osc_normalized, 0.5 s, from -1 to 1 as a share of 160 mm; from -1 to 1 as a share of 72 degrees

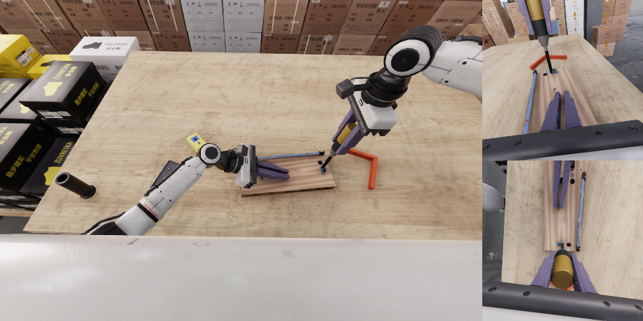R 456 -273 163, 0 1 -100, 100 0 0, 34. L 423 -137 38, 1 -90 -43, -100 -1 0, 9. Base. Camera 138 1 594, 52 1 -85, 1 -100 0

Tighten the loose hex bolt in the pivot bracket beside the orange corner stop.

[0.000, 0.001, -0.031, 0.000, 0.000, 0.000, 0.62, 0.000, 0.000, 0.000, 0.000, 0.000, 0.000, 0.85, 0.000, 0.000, 0.000]
